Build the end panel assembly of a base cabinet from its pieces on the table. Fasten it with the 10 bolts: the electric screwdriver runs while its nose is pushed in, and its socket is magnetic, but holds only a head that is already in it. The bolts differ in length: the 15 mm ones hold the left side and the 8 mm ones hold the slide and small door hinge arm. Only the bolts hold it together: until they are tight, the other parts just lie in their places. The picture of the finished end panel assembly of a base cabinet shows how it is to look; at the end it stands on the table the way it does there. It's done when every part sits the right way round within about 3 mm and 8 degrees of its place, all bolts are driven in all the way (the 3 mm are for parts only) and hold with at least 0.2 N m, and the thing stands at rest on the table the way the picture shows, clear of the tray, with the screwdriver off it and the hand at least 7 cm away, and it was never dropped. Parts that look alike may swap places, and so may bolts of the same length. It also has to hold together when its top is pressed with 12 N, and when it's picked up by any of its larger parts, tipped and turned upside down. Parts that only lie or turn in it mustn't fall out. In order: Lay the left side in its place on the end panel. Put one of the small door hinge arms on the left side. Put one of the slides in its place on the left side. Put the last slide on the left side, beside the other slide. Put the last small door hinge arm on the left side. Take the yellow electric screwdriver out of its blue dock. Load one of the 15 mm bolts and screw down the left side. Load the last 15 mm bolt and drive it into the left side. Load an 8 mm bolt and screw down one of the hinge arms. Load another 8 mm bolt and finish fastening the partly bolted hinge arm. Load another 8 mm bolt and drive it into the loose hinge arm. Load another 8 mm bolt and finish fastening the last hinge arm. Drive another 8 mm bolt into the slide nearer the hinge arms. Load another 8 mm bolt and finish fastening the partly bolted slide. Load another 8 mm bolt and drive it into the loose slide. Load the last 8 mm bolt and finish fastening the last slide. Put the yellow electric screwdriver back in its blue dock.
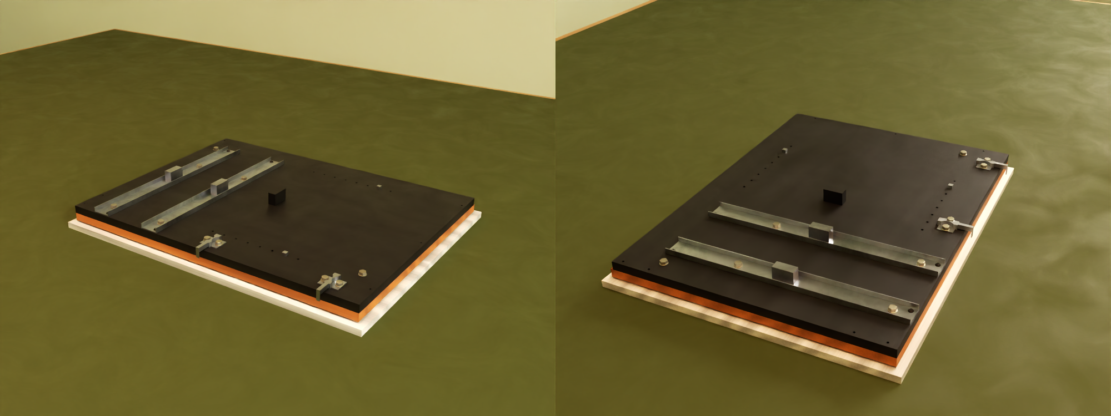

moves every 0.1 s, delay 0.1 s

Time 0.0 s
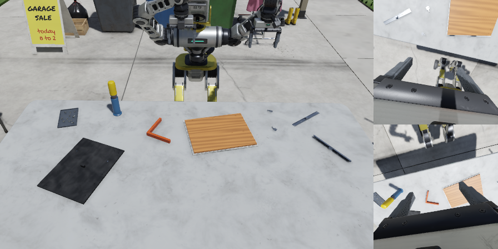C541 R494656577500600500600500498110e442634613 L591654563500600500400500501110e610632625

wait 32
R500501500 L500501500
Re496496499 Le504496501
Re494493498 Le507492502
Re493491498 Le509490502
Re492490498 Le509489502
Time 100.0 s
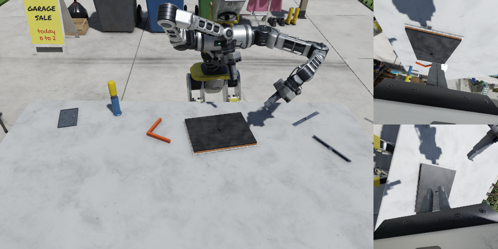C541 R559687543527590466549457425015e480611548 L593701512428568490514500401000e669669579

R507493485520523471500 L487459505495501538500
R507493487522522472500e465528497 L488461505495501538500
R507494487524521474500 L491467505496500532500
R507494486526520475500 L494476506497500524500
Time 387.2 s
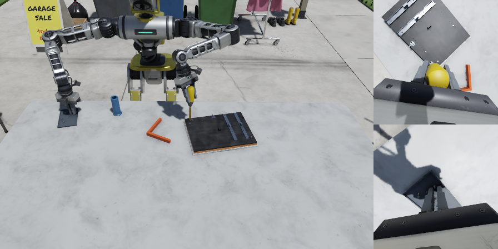C541 R346744547500600501597500476009e319667609 L507706526527592472429499429037e554645578

R500500500500500500503
R500500500500500500503
R500500500500500500496 L501504500
hold
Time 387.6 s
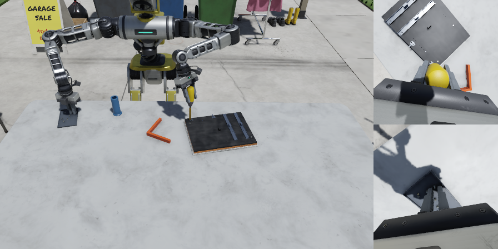C541 R346743547500600501597500477009e319667609 L507706526527592472429499429037e554646578

R501500501 L501504501
R501500502
R501501503
R501502503
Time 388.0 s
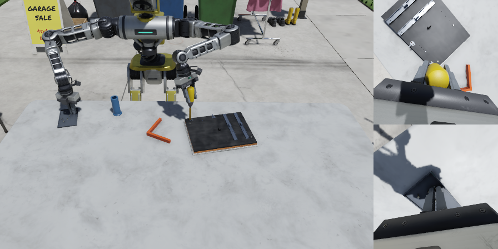C541 R347743547500600500597500476005e319667610 L507707526526592472429499429037e555646578

R501502502
R501502501
R501501501
hold
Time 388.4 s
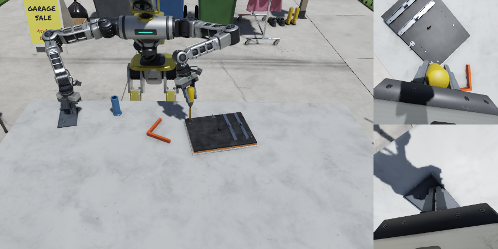C541 R347744548500600500597500476005e319667610 L507707526526592472429499429037e555646578

hold
R500501500500500500495
L500503500
L501503500
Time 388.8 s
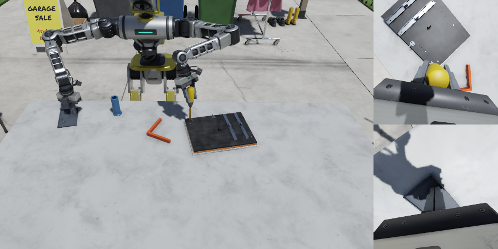C541 R347744548500600500597500476002e319667610 L507707526526592472429499429037e555646578

L501503500
hold
hold
L500503501
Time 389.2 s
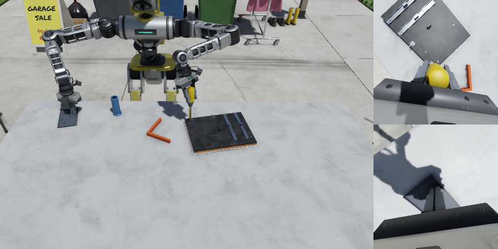C541 R347744548500600500597500476002e319667610 L508707526526593472429499429037e555646578

hold
hold
hold
hold
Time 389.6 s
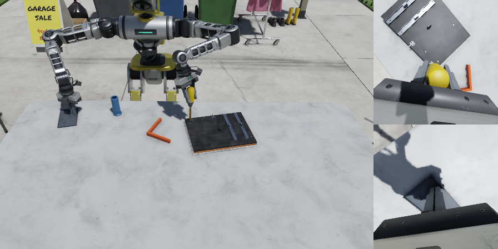C541 R347744548500600500597500476002e319667610 L507707526526592472429499429037e555646578

hold
hold
hold
hold
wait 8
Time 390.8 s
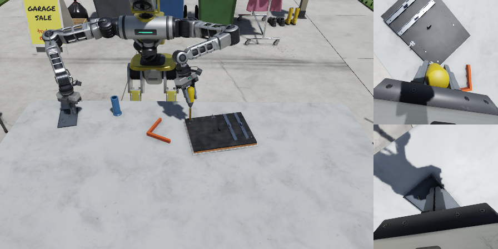C541 R347744548500600500597500476002e319667610 L507707526526592472429499429037e555646578

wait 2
R500499500
R500497500 L500502500
R502489499501500499500 L500498500
R505481498501501498500 L500492500
R515471495504505493500 L497486500
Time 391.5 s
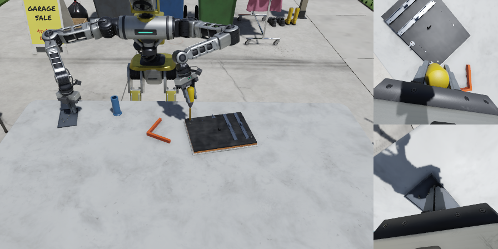C541 R348741548501600501597499476002e319666611 L507706526526593473429499429037e554646578

R527462491507510487500 L492478500501501500500
R536459488510513482500e506496479 L477477498500504500500
R542459487513515479500 L460478498500506500500
R544463487515515479500 L452479499499506500500
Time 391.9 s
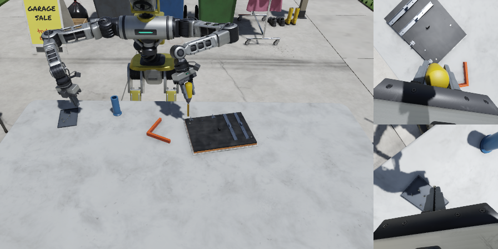C541 R358727545519598509592486463002e320665606 L503699526525593473427500431037e552642576

R544469489517515479500 L450481499499507500500e464485480
R548474491518515479500 L451482498500507500500
R551478492520514479500e514507475 L451482498500507500500
R550485490521513480500 L448483498500507500500
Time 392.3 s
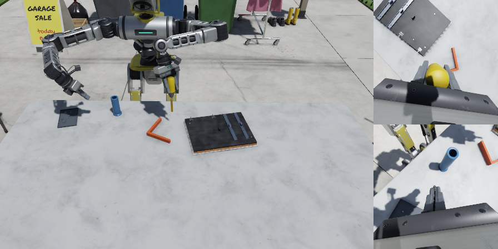C541 R381711540555579526571472435002e327668591 L479690525523593470420500440037e532635565

R546492488521512481500 L446484499500508500500
R543499487522510482500 L446486500500508501500
R540505486523508482500 L448488500499507501500
R540512486523507483500 L448490500499507500500
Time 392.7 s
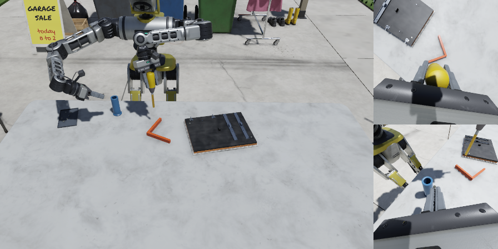C541 R399708535577553536553479418002e334673583 L458684524520593469414501448037e517633561

R539519488522506484500 L447492500500507500500
R536524490518504488500 L453495501500506501500
R532526491512503492500 L462499501499504501500
R524520494506502496500 L470502500
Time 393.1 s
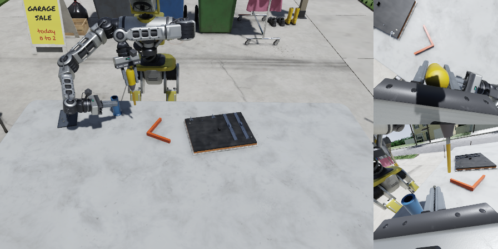C541 R416715530589521542543497410002e349686574 L435681524516593467410501457037e497632559

R513512497 L475504500
R504505498 L483503501500500500500
R501502500 L491501501
hold
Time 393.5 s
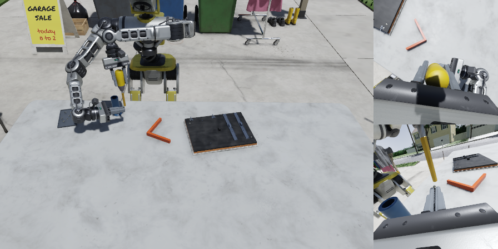C541 R423721528590515541541500409002e356691571 L424683524516593466409500458037e485634560

hold
hold
L500499500
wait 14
L500500501
L499503501
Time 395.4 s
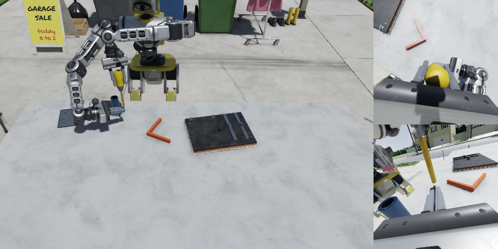C541 R423721528590515541541500409002e356691572 L424683524516593466409500458037e485634560

L499505502
L499506503
L500504502
L500503500
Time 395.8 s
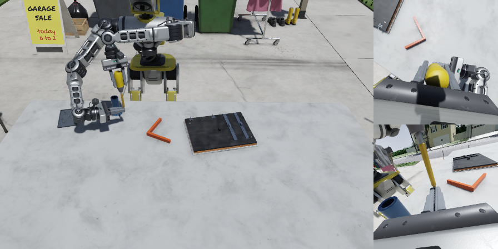C541 R423721528590516541541500409002e356691572 L423685525516593466409500458037e485635560

L500504500
L500506500
L500506501
L500505500
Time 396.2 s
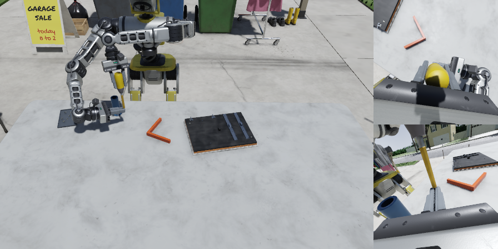C541 R423722528590516541541500409002e356691572 L423687525516593466409500458037e485635560

L500505500
hold
hold
L500503500
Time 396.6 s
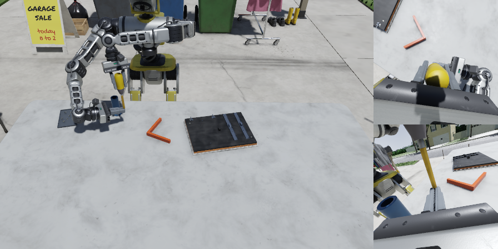C541 R423722528590516541541500409002e356691572 L423688525516593466409500458037e485636560

hold
hold
R500497500
hold
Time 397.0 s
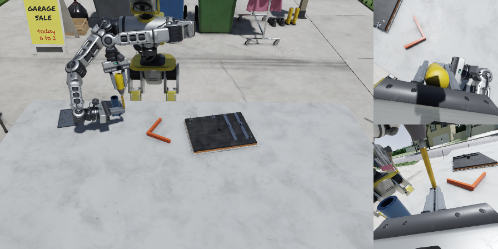C541 R423722528590516541541500409002e356691572 L423687525516593466409500458037e485636560

hold
hold
hold
hold
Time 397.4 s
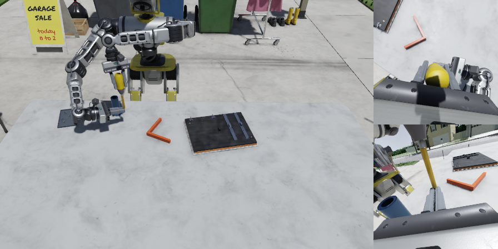C541 R423722528590516541541500409002e356690572 L423687525516593466409500458037e485636560

hold
hold
hold
R501498500500499499514
